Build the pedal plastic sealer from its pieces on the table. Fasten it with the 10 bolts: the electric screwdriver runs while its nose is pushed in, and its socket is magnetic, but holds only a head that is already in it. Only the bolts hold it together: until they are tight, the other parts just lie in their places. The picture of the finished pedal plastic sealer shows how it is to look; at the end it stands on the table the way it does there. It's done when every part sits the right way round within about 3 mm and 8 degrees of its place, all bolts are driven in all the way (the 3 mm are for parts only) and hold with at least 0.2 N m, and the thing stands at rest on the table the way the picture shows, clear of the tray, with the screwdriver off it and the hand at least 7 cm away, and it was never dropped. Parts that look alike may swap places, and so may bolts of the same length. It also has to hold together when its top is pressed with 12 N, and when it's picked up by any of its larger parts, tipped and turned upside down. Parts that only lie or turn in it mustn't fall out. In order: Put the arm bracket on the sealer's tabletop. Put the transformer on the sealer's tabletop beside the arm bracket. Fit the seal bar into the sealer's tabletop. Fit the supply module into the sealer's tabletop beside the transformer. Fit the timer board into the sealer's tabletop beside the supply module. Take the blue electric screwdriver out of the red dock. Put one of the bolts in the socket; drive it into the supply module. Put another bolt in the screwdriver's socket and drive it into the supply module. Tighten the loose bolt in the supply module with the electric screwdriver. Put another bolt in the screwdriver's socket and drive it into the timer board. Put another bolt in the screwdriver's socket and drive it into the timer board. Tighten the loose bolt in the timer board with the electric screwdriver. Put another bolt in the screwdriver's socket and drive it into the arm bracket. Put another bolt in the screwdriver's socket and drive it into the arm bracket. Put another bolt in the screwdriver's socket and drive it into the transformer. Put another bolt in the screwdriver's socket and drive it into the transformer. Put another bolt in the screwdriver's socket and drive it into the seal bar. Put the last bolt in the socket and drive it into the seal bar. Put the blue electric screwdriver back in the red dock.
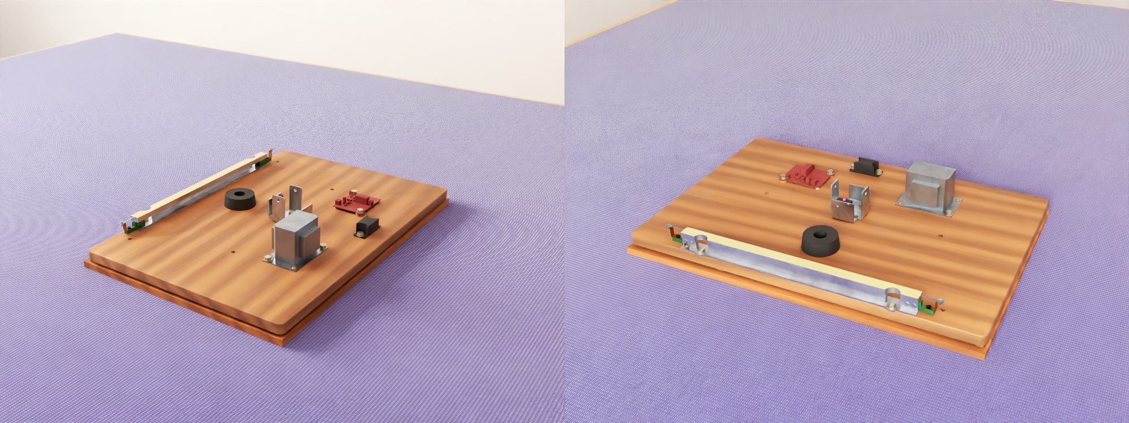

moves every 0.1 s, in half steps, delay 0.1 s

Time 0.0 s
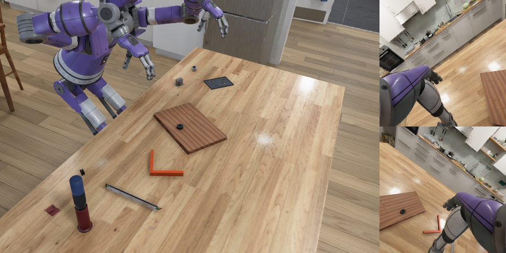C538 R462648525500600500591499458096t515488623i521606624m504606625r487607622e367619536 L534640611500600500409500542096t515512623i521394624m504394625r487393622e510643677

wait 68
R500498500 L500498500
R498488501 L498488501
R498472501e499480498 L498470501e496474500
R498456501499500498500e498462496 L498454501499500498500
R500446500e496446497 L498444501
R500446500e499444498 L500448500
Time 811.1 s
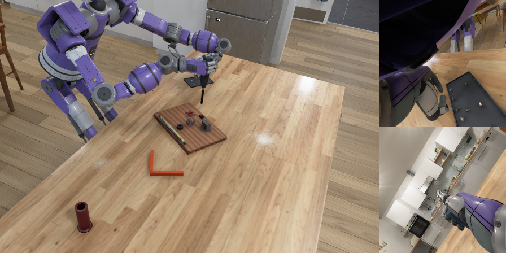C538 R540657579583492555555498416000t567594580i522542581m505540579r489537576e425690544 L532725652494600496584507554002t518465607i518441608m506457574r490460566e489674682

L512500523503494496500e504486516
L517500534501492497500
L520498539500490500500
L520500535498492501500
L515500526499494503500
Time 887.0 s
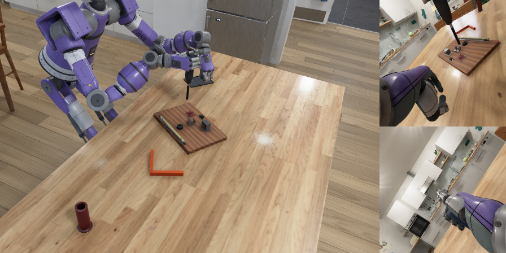C538 R524657587584492554554497416000t567595580i522542581m505540579r489537576e415700549 L534715632501600499467501594001t517465606i518441608m506457574r490460566e470696690

R498496501498498501500 L519532594495506498500
R500498500 L518536592495508498500
L516536584496506500500
L515530573497504499500
L512522554497504499500
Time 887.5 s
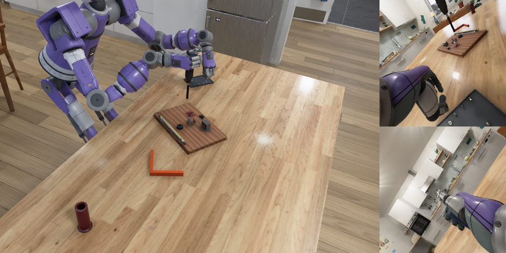C538 R523657588583492555555497416000t567595580i522542581m505540579r489537576e415700549 L538723654501600494472506596001t517465606i518441608m506457574r490460566e466695701

L508516538
L504510521
L502504508
hold
hold
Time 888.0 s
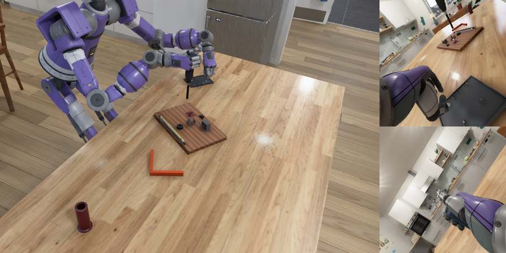C538 R523657587583492555555497416000t567595580i522542581m505540579r489537576e415700549 L540725659501600494473506596001t517465606i518441608m506457574r490460566e466694702

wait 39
L500500500500504500500
L497500499500510500500
L495500496502518499500
L494500492504528498500
L493500490504540500500
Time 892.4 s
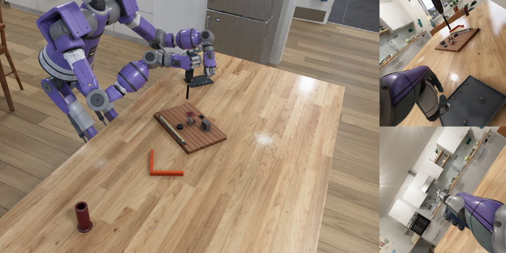C538 R523657588583492555555497416000t567595580i522542581m505540579r489537576e415700549 L539725659501600494482506598001t517465606i518441608m506457574r490460566e469692701

L489500488505550502500
L489500488506556499500
L488500486504560500500
L486500487503560501500
L489500488501560502500
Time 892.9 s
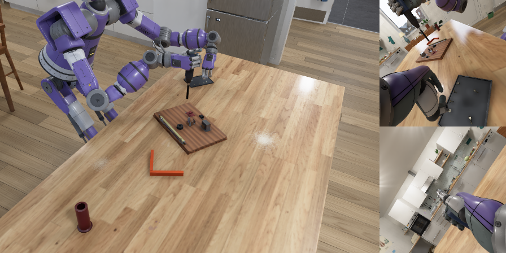C538 R523657588583492555555497416000t567595580i522542581m505540579r489537576e415700549 L536726656500600498530502596001t517465606i518441608m506457574r490460566e478685695

L489500488499560503500e538462465
L488498486497560504500e538456469
L489500488496554505500
L491500491496548505500e529462469
L492500493496540502500
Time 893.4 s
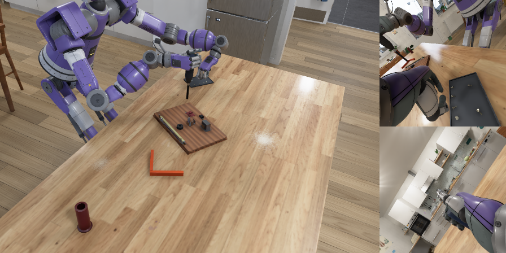C538 R523657588583492555555497416000t567595580i522542581m505540579r489537576e415700549 L533726652496600497573505568001t517465606i518441608m506457574r490460566e487675686

L495498496498528501500
L495498496498518501500
hold
hold
hold
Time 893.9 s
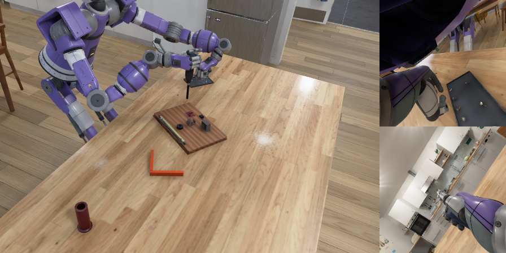C538 R523657588583492555555497416000t567595580i522542581m505540579r489537576e415700549 L532725651494600496584507553001t517465606i518441608m506457574r490460566e489673683

hold
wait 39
L503500501
L505500502502494499500
L509500504503488496500
L514500511503482496500
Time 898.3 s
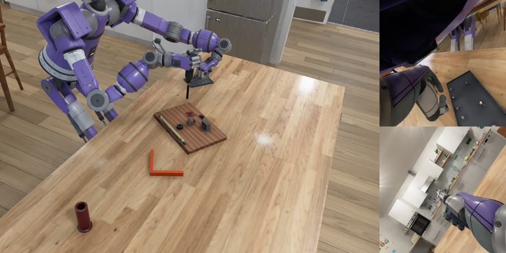C538 R523657587583492555555497416000t567595580i522542581m505540579r489537576e415700549 L533725652495600497582505557001t517465606i518441608m506457574r490460566e489673683

L519500515502476499500
L521500514500470500500
L520500512498472501500
L517500511498480501500
L513500509496486502500
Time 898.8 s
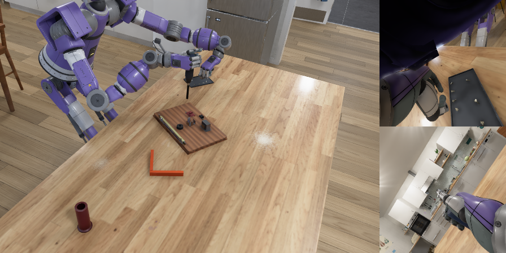C538 R523657588583492555555497416000t567595580i522542581m505540579r489537576e415700549 L538725655496600496568506573001t517465606i518441608m506457574r490460566e489672685

hold
hold
hold
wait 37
L498500501500498500500
L497510504500490500500
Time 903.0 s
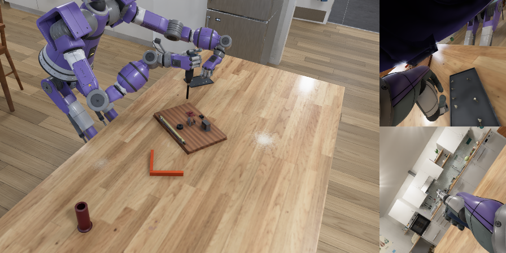C538 R523657588583492555555497416000t567595580i522542581m505540579r489537576e415700549 L539726655496600495566507575001t517465606i518441608m506457574r490460566e490671685

L493522508500482500500
L488534513500474500500
L487540514500472500500
L489536510500478500500
L493528504500486500500
